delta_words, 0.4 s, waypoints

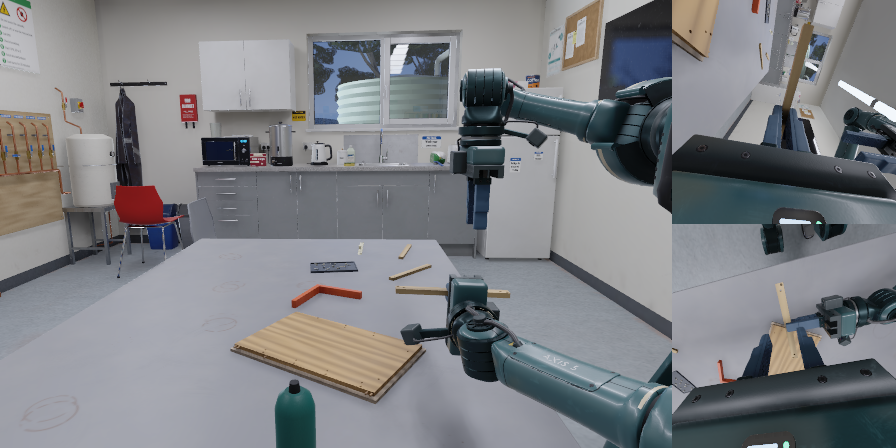R 233 133 714, 0 100 0, -6 0 -100, 36. L 197 259 707, 7 1 100, 3 -100 1, 8. Base. Camera 404, 0 19 98, 100 1 0

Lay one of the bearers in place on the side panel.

R right 0 tipaway 0 L right 1 away 3 tipaway 1 tipright 2 close 8
